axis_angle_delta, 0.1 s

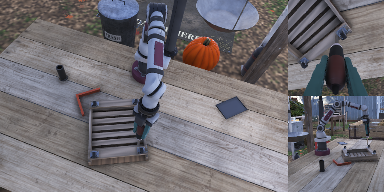R 478 122 237, 18 -6 -98, 32 95 -1, 30. Camera 806 200 986, -54 -13 -83, -33 94 7

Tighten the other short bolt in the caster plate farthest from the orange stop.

position: -0.1 0.1 -1.1; gripper: 0.0
